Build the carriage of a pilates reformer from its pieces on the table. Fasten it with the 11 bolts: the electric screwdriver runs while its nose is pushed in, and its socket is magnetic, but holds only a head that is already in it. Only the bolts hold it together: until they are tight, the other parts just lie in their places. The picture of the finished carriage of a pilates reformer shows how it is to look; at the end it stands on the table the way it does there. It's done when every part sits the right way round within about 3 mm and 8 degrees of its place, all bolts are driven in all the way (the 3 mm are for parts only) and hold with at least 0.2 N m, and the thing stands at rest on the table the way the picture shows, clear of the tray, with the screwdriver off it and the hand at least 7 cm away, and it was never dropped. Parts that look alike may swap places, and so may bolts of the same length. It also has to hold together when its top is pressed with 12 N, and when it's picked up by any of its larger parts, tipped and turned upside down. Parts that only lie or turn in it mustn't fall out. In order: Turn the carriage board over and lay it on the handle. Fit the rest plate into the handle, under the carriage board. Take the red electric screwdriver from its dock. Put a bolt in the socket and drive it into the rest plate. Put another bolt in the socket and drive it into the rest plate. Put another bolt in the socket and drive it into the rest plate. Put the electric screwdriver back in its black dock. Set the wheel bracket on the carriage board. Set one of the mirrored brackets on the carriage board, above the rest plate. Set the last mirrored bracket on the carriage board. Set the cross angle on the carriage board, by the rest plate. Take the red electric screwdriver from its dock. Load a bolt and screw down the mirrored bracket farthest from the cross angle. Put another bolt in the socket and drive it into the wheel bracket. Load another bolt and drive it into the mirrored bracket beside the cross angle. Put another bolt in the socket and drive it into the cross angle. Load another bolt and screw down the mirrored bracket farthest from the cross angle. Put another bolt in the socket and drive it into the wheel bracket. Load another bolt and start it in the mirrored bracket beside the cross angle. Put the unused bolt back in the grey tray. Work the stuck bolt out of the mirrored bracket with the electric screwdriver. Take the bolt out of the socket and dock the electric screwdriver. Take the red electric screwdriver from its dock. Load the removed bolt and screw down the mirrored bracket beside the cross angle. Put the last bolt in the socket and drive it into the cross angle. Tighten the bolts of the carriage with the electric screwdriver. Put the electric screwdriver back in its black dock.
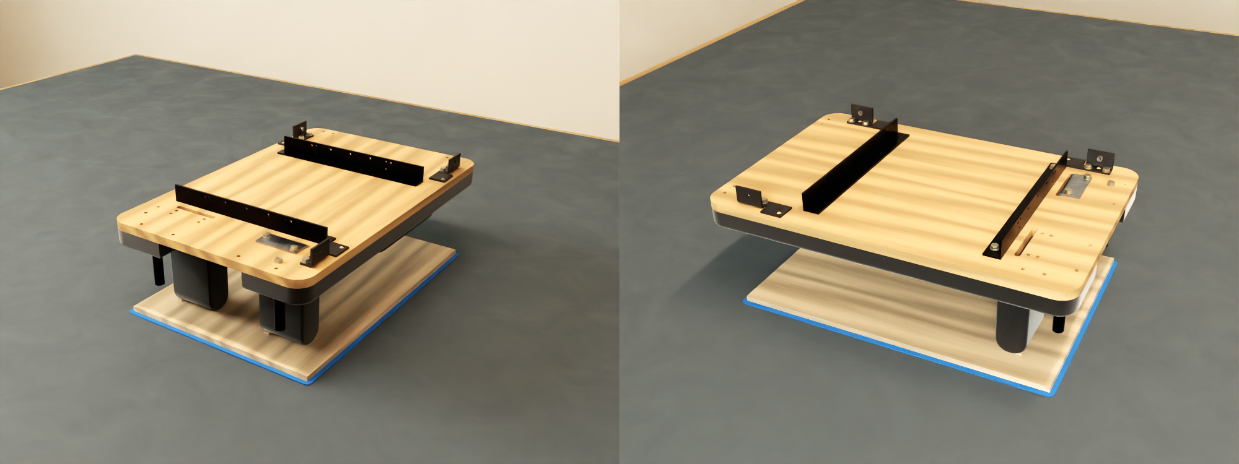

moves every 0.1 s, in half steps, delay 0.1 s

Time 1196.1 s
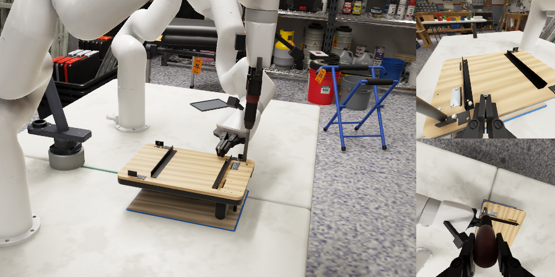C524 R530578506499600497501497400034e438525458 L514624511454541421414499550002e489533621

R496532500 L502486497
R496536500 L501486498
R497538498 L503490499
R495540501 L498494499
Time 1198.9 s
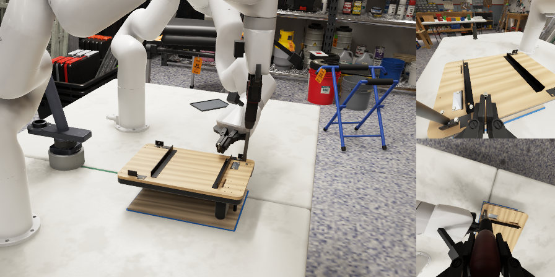C524 R531582506500600497500497400033e437524457 L514621511454541421414500550002e488532622

hold
hold
hold
hold
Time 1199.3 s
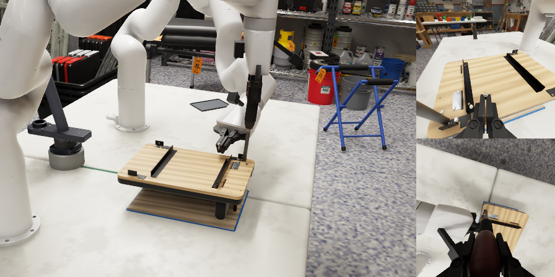C524 R531582506500600497500497400034e437524457 L514621511454541421414500550002e488532622

hold
hold
hold
R494534499
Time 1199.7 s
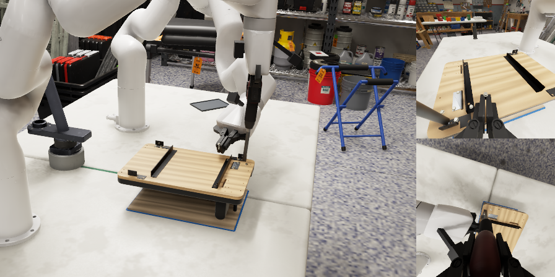C524 R530583506500600497500497400033e437524457 L514621511454541421414500550002e488532622

R494530499
R495526497
R496524500
R496522500
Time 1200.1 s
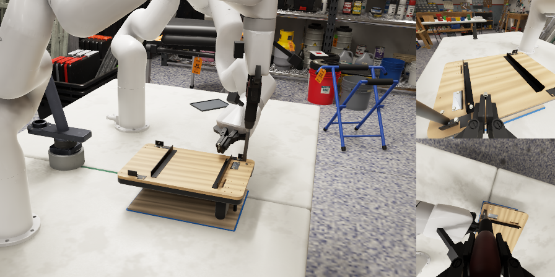C524 R530583506500600497500497400033e437524457 L514621511454541421414500550002e488532622

hold
R497520498
hold
hold
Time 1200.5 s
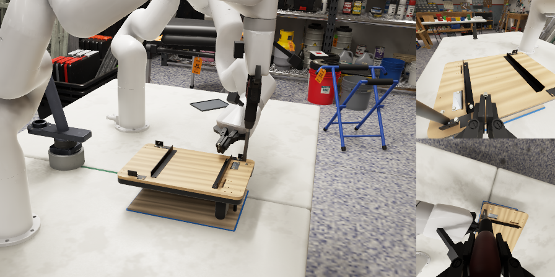C524 R530583506500600496500496400034e437524457 L514621511454541421414500550002e488532622

hold
hold
hold
hold
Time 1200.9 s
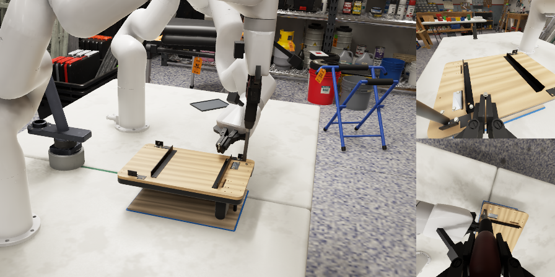C524 R530583506499600497500497400034e437524457 L514621511454541421414500550002e488532622

hold
hold
hold
hold
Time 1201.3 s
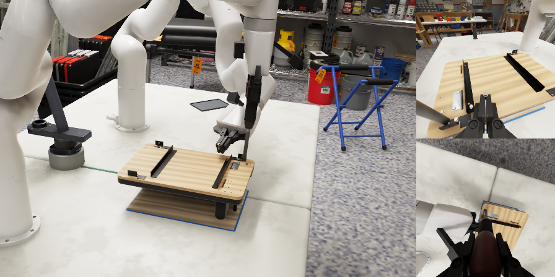C524 R530583506499600497500497400034e437524457 L514621511454541421414500550002e488532622

hold
hold
hold
hold
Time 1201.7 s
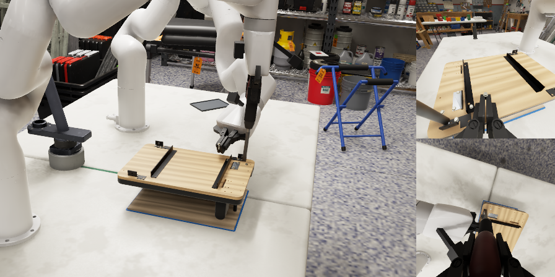C524 R530583506499600497500497400034e437524457 L514621511454541421414500550002e488532622

hold
hold
hold
hold
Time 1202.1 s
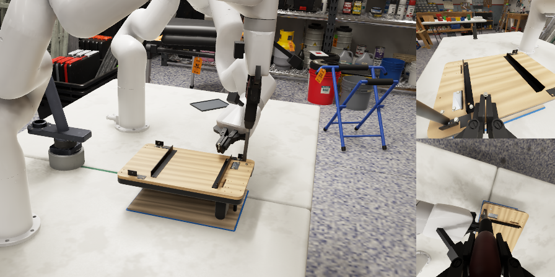C524 R530583506499600497500497400034e437525457 L514621511454541421414500550002e488532622

hold
hold
hold
hold
